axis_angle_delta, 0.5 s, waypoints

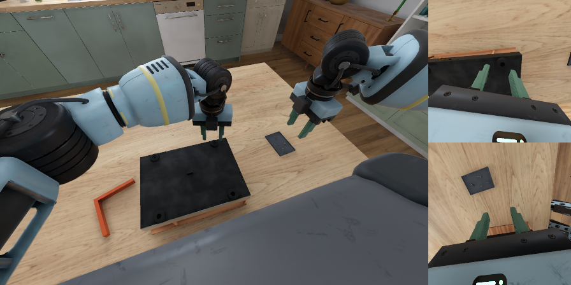R 404 -361 202, 0 0 -100, -100 0 0, 46. L 498 -123 146, 0 0 -100, -34 -94 0, 43. Base. Head -18 53. Camera 182 -24 549, 57 -19 -80, -32 -95 0

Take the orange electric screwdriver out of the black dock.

right position: -0.1 0.0 0.0
left rotation: -0.93 0.36 -0.07 0.1
base: -0.8 4.1 0.0
head: 0.2 0.0
